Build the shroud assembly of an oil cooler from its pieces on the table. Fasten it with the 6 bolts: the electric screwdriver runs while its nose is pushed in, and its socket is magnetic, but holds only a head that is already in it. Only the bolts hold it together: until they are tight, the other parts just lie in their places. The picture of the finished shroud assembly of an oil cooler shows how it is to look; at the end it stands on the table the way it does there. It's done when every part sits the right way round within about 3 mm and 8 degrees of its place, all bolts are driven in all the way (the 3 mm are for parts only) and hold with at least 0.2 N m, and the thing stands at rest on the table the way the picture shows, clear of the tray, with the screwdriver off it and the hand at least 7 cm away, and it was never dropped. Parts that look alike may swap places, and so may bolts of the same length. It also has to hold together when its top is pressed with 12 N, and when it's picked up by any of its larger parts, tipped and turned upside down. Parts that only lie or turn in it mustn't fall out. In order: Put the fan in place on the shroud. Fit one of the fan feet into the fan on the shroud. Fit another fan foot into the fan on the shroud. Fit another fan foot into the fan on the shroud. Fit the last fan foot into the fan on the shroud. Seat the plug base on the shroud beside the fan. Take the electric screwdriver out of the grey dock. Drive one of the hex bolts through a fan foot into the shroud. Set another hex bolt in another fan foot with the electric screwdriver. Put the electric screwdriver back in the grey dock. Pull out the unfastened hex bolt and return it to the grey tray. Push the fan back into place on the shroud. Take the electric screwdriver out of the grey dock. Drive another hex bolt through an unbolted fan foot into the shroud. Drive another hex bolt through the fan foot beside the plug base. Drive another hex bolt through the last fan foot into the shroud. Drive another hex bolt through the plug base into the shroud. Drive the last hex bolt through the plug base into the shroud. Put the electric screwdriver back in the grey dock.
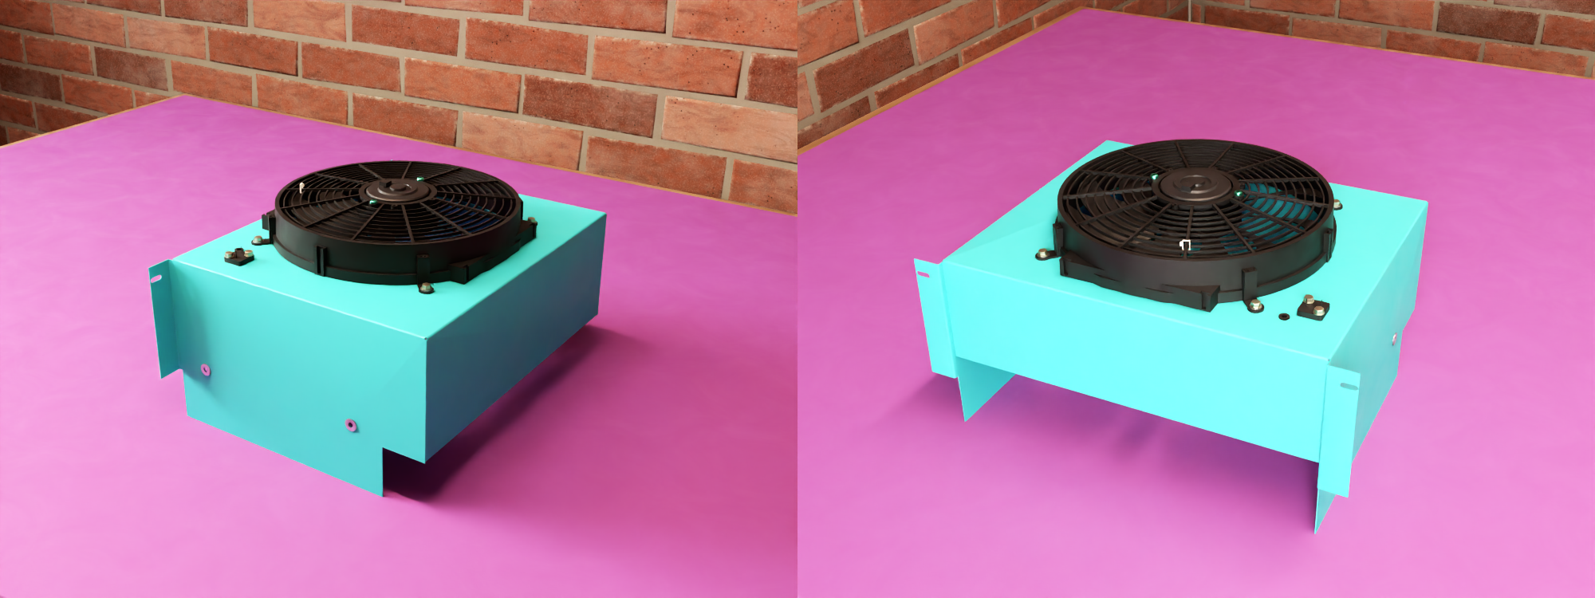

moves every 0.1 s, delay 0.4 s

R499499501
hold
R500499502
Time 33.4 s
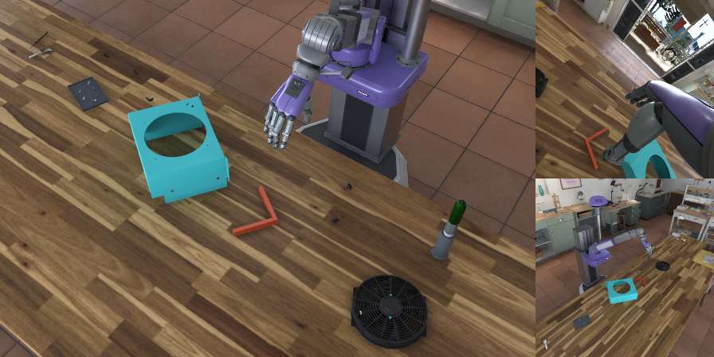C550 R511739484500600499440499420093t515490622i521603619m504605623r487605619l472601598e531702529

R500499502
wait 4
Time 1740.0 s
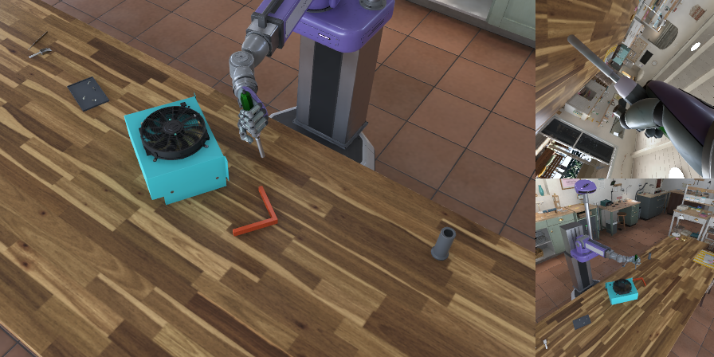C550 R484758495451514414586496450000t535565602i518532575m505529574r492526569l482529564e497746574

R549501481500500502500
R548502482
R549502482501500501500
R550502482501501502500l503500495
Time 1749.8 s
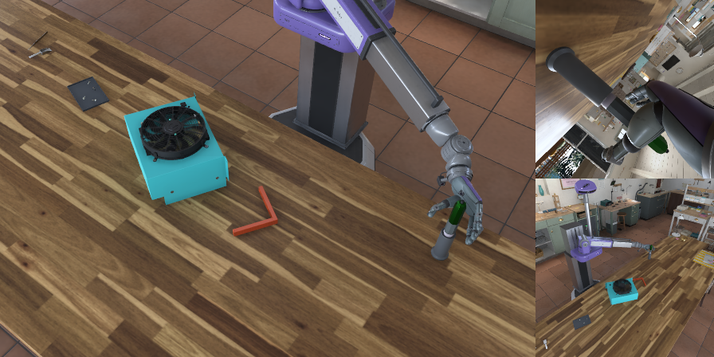C550 R615797459434510426575516436093t515490622i521603619m504605623r487605620l472601598e616778536

hold
hold
hold
R500499500
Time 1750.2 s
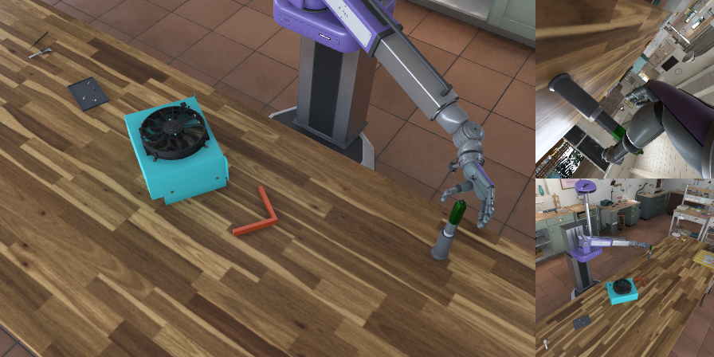C550 R624797469434510426575516436093t515490622i521603619m504605623r487605620l472601598e623778544

hold
hold
R499499501
hold
hold
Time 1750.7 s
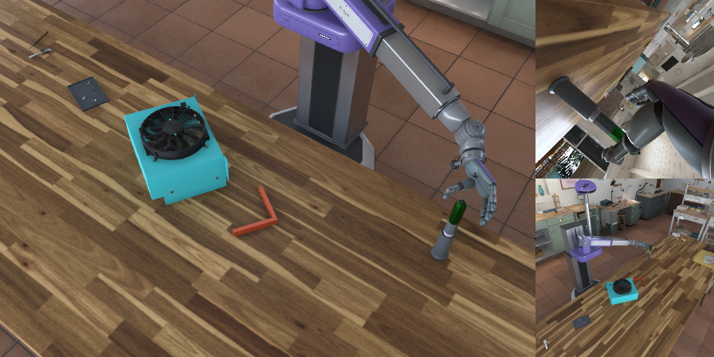C550 R625797469434510426575516435093t515490622i521603619m504605623r487605620l472601598e623778544

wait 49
Rm500498500
Ri499500500m499483500r500493502l500498501
Ri497500500m500460493r500467501l501483506
Ri495500499m501442474r502438482l505454502
Rm502452467r503441465l509440482
Rm501475477r503463462l508453468
Rr501488476l505477473
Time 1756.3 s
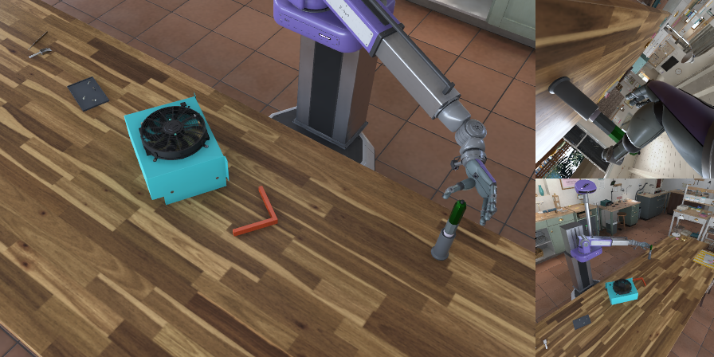C550 R625797469434510426575516435090t515490622i520603619m504586623r487594622l472596601e623778544

Rm501496493r501496492l503493485
Rr500499497
Rr501498495l501500497
hold
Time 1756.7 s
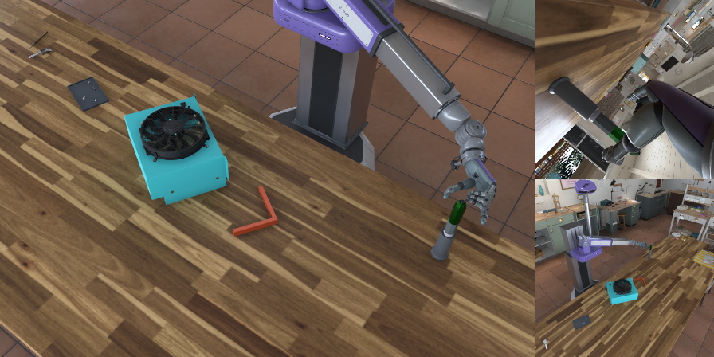C550 R625797469434510426575516435066t515490622i516603619m505539593r491533584l480534577e623778544

Rr500499497
hold
Rr500500499
hold
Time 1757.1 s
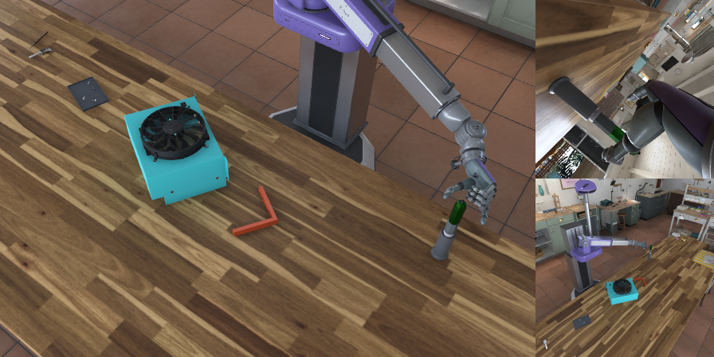C550 R625797469434510426575516435065t515490622i516603619m506536587r491531579l482533571e623778544

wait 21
R498499501t500502500i500499500
R490498504501501499500t500505500i500496501
R480497509502502497500t500509500i500493502
R467495514503504494500t500510500i500491502
R458494517504506493500t500510499i499491502
R452493519505507492500t500510493i499490495
R452492520505508492500t500511487i500490490
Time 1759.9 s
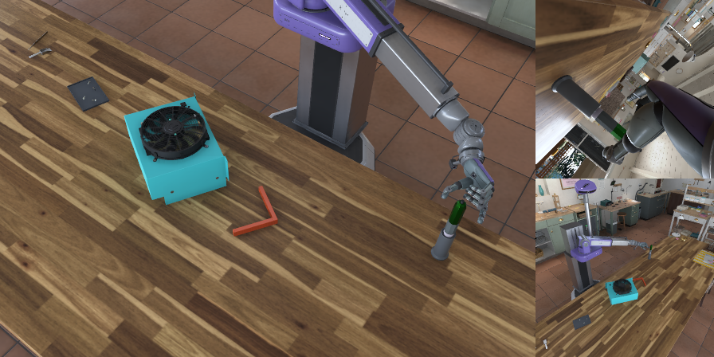C550 R621797471433513427574515435058t515495622i516599620m506536587r491531578l481533571e620776546

R451492519504508491500t500510487i501490485
R451493518504509491500t501509491i502490489
R450494517505509492500t501509494i501490494
R451494517505509492500t501510496i501490498
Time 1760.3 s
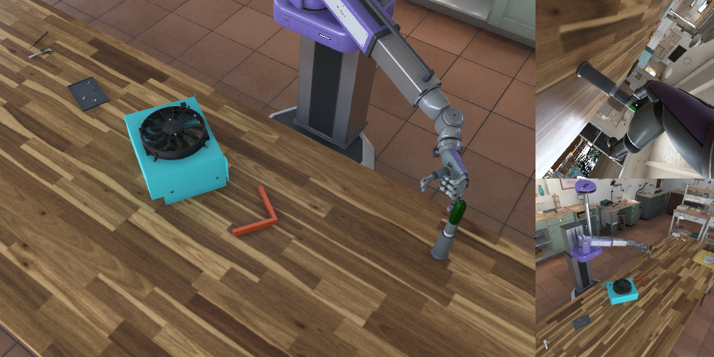C550 R602795479429525434570512429037t516510615i515586617m506536587r491531578l482533571e606770552

R450493517504509492500t501510498i501491499
R449493516504509492500t501510499
R449493515504509491500t501502499i501495499
R449493516503509491500t500499500i501496500
